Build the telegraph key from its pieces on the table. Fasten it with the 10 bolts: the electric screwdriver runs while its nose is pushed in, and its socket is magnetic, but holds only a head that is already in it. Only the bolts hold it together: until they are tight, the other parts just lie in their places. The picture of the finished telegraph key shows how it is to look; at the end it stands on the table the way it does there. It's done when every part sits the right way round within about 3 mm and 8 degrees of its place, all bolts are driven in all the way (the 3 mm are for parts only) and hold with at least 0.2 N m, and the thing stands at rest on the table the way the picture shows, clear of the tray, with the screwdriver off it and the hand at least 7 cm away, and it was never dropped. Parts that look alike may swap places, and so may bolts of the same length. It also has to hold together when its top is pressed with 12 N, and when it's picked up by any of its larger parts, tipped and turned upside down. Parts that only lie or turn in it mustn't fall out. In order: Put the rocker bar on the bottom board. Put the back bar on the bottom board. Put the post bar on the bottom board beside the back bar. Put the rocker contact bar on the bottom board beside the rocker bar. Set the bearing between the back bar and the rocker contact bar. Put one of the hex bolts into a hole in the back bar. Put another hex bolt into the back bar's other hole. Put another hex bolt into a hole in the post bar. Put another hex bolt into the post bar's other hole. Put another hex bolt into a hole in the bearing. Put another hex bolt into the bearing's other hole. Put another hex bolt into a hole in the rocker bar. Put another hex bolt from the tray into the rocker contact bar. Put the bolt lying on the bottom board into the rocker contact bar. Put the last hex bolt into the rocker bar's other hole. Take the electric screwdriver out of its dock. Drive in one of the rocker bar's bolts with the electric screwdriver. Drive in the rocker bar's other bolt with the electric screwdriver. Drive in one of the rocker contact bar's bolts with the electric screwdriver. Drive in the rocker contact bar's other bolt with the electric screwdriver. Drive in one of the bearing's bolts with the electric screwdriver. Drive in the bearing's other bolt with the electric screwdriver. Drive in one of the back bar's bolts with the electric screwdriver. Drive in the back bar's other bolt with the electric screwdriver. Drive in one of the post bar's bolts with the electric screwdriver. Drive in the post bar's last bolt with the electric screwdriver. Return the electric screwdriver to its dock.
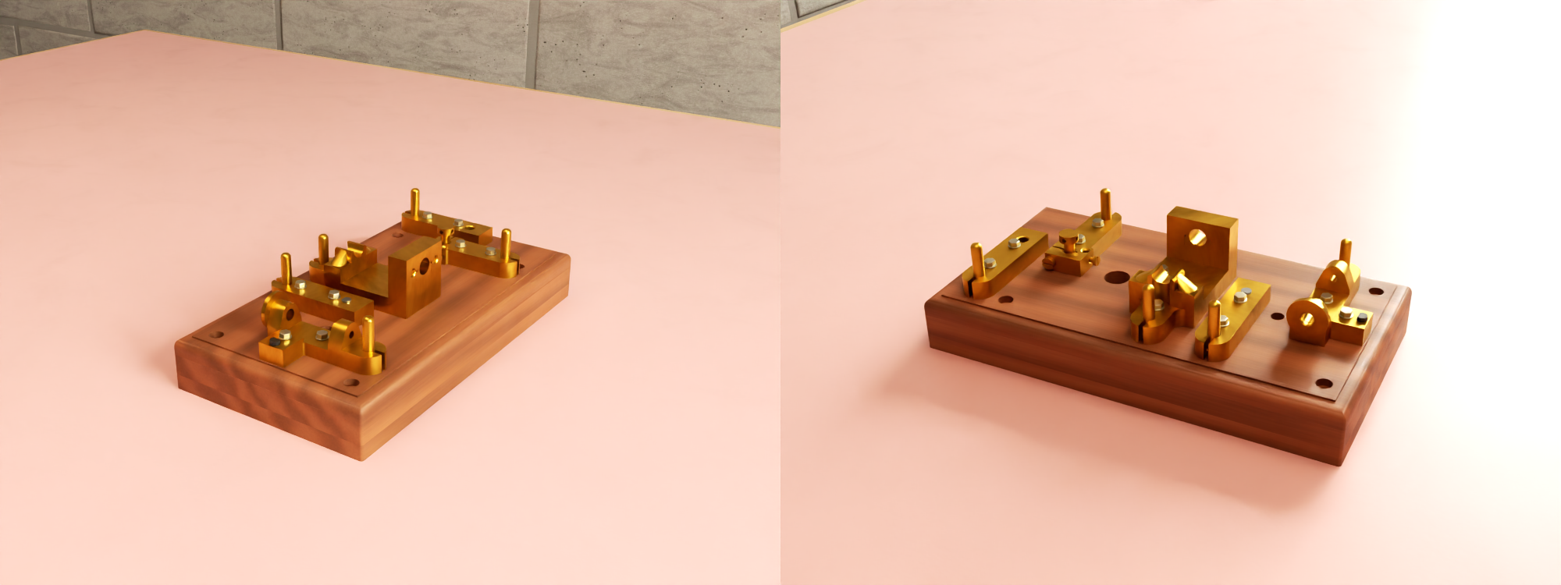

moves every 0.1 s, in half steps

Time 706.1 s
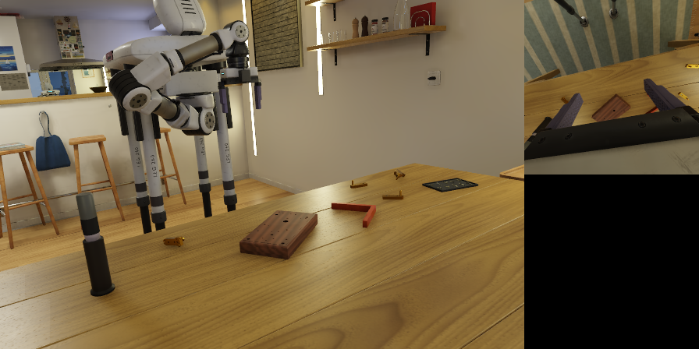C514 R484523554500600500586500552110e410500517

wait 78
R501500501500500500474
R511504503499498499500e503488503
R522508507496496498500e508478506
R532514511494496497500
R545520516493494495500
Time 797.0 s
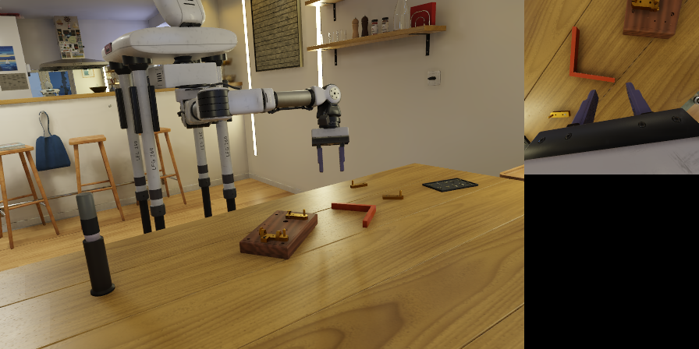C514 R551572531498595469400500508051e468514511

R558496590518478499500
R561496590518478499500
R561502593517480501500
R558506593517480501500
R558508590517480501500
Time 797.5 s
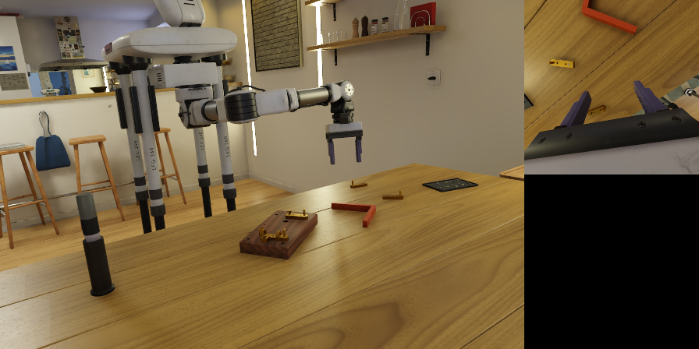C514 R567572556501599485401500489077e486517519

R559512587517480501500
R556522584515478502500
R548534578515480502500
R537546567514484503500
R528556551510488502500
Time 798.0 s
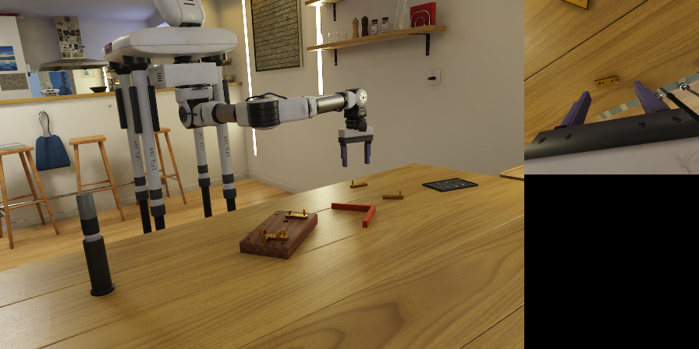C514 R580581577500600499404499472077e501524530

R516558529506494500500
R505552509
R500538500
R501524499
R501512499
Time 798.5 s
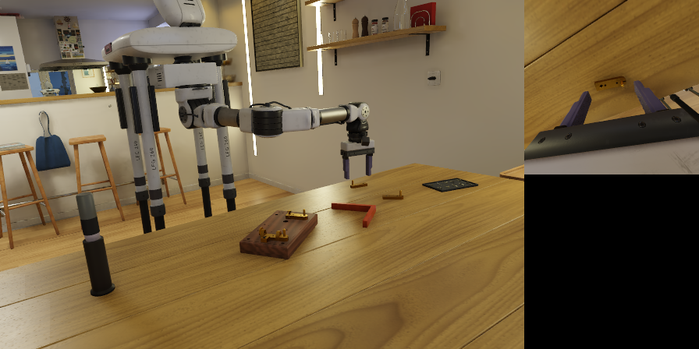C514 R581591579500600501405500470077e504530533

R500504500
hold
hold
hold
R500500500500498500500
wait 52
R501508499500502500500
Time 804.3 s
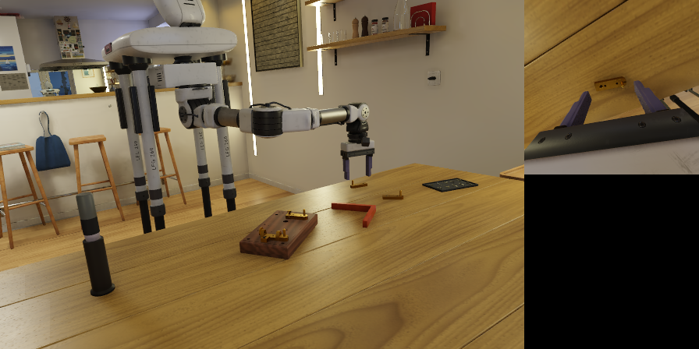C514 R581592579500600501405500469077e504530533

R503522497499504499500
R504528499
R503526500
R500522500
R500516500
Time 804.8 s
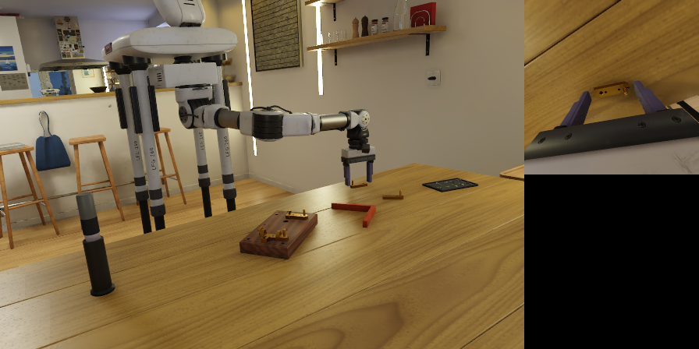C514 R582597579500600500404500471077e504533533

R500510500
R500508500
hold
R500502500500500500460
R500502500500500500460
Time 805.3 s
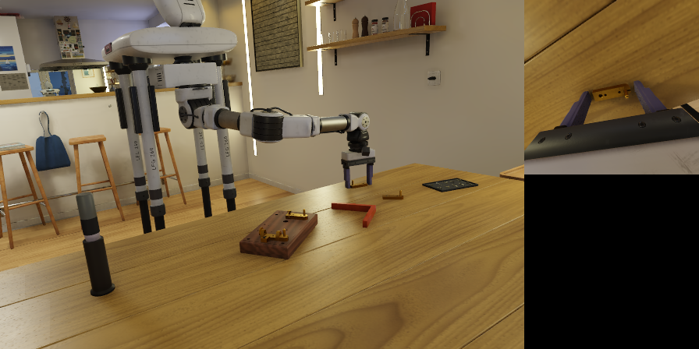C514 R582600579500600500404501471077e504534533

R500502500500500500460
R500500500500500500460
R500500500500500500490
R500500500500500500490
R500500500500500500490
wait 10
Re503478500
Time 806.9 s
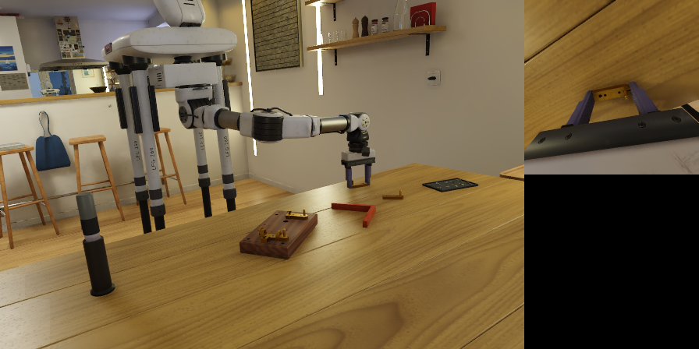C514 R582600579501600501404501471063e504534533

hold
hold
hold
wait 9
R500490500
R500478500
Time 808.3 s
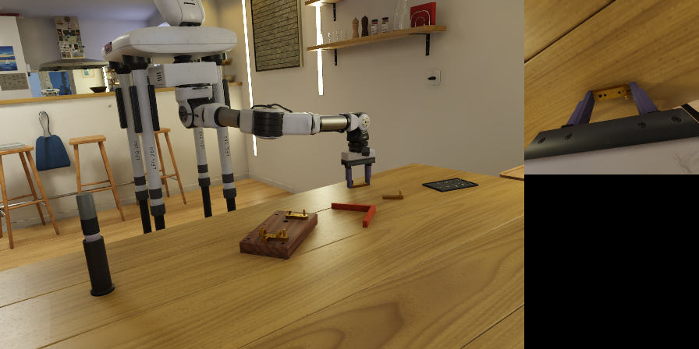C514 R582599579500600500404501471063e504531533

R501464499
R500452497
R492444486500504500500
R477442469499510501500
R460448453500514500500
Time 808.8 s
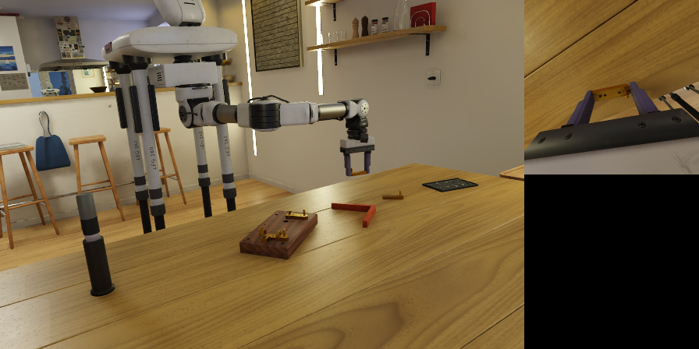C514 R581588576501600500404501473063e501525530

R443458438500516500500
R435470432501518501500
R434480428501520501500
R432490426500520503500
R432496424499520501500e418502458
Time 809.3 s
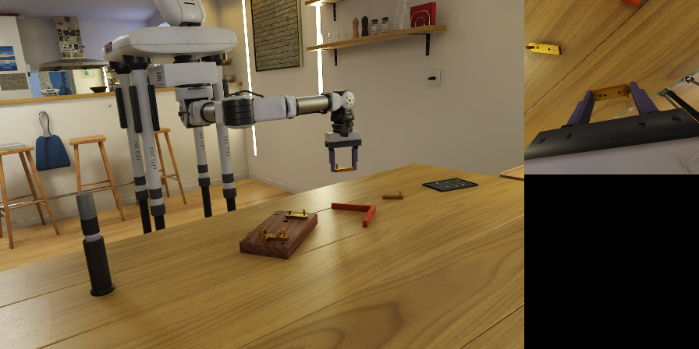C514 R565579559501600500401501490063e482520516

R432498424500520500500
R431498422500522500500
R432496424500520500500
R431500425500520503500
R430500423500520503500
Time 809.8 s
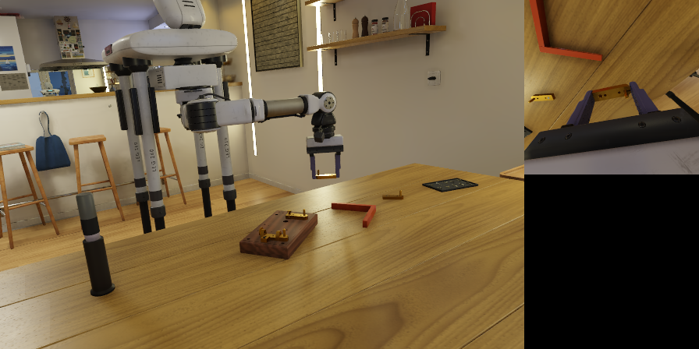C514 R546579538501600500400501509063e458520508

R428500422500520500500
R428502425500520500500e413508491
R428504425500520500500
R431510425500520500500
R432514426500520500500
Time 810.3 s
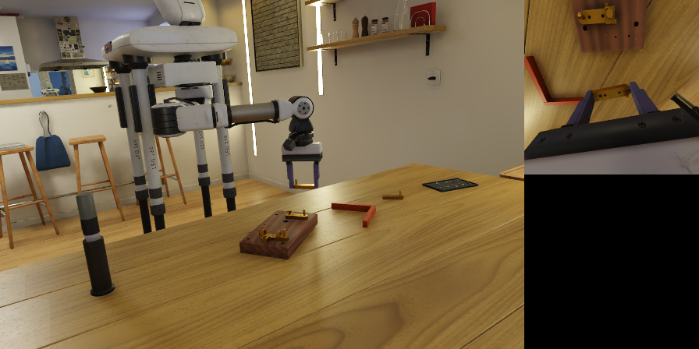C514 R525580515501600500405501530063e434522506

R439516431499520501500
R446520438499518501500
R461526454500512500500
R477532472500506500500
R492532488
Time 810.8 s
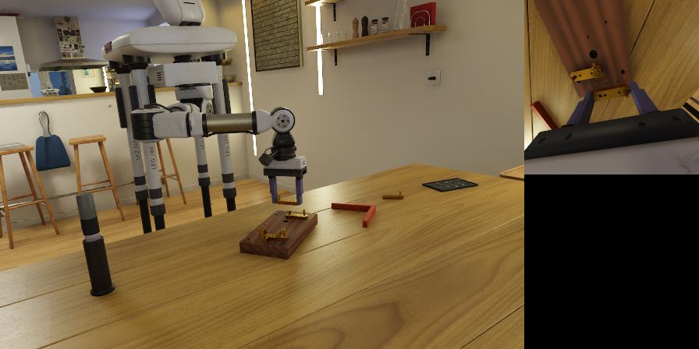C514 R512586501501600500409501542063e422524508

R497526497499502501500
R500514500
hold
hold
hold
R500500500
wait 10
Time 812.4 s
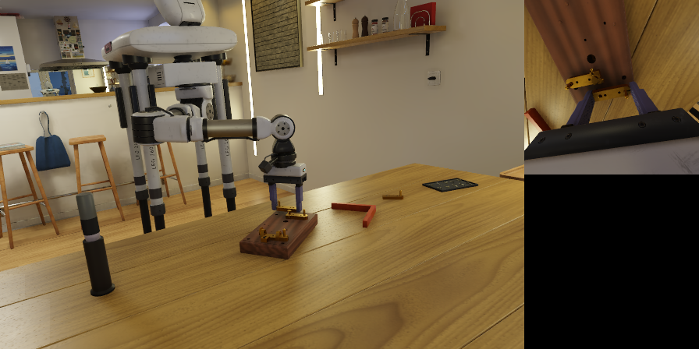C514 R512590501500600499410500543063e422526508

R500500500501500499500
hold
R500502500
R500504500
R500506500
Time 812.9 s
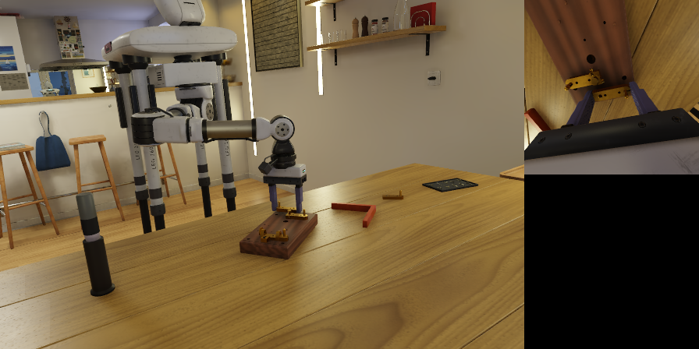C514 R512591501501600500410501543063e422526508

R500506500
R499504501
R499504501
hold
R500502500
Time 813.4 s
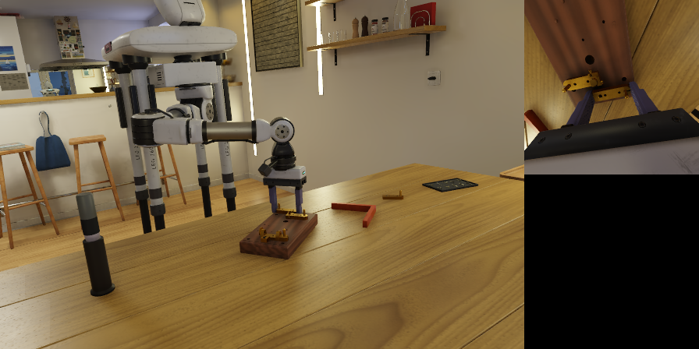C514 R512592501501600500410501543063e422527508

R500502500
R500504500
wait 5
Re501474499
hold
hold
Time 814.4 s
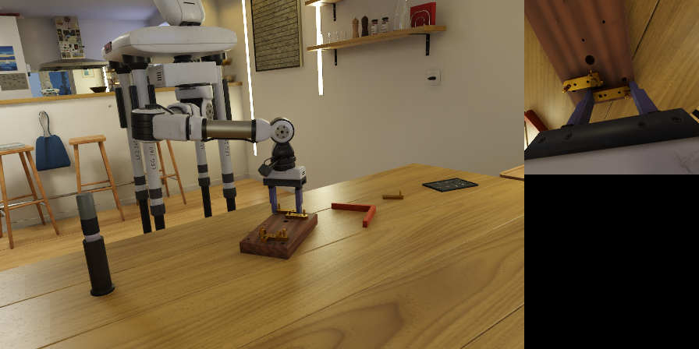C514 R512592501501600500410501543063e422524508

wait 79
R501502501500500500514
R501502501500500500507
hold
hold
hold
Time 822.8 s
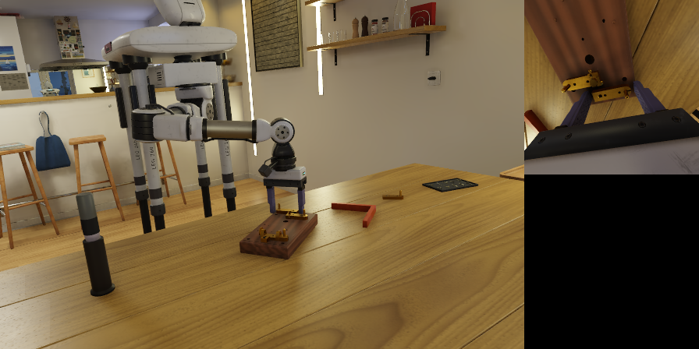C514 R512592501501600500410501543070e422524508

hold
hold
R501492499
R503480500
R504466502
R506454503
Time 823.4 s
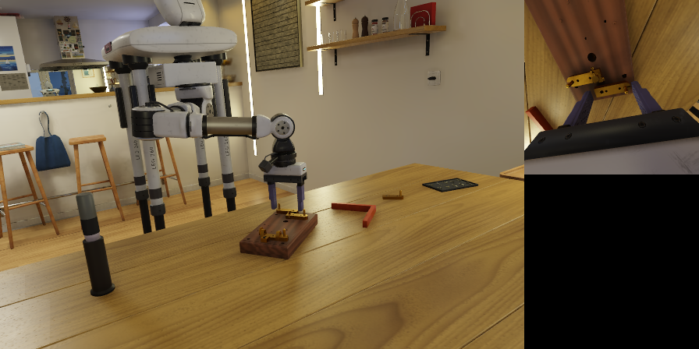C514 R513588501501600500410501543070e422522507

R524450511500498500500
R549454520500496500500
R571462530501494501500
R585472536501494501508
R592482541500494500500
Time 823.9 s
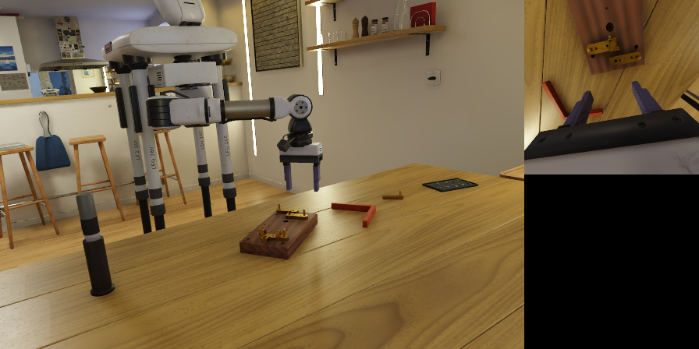C514 R527577507500600501408500540070e437516506

R593490539500494500500
R593496539500494500500
R593500542500494500500
R592502543499494499500
R592500543500494497500
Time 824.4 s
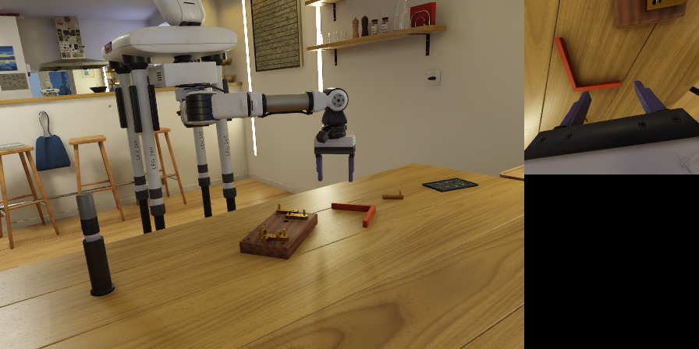C514 R552576518500600500406500534078e463515509

R592500543501494499500
R592504541500492500500e592512535
R593506539499492499500
R592508541499494499500
R593512539500494500500
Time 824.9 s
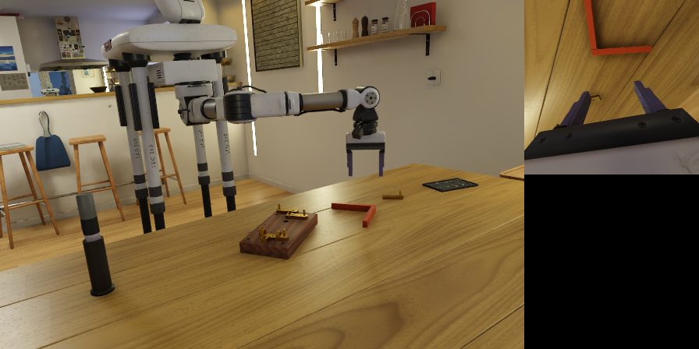C514 R577577530500600501404500528078e488517520

R596514537500494500500
R589522535499494499500
R574534533
R551544523499498499500
R525550510499498499500
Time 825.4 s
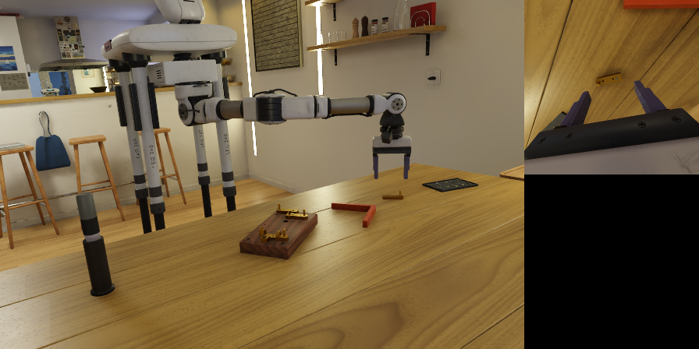C514 R598584539499600501403499524078e509522538

R507544502
R501532499
R500518500
hold
hold
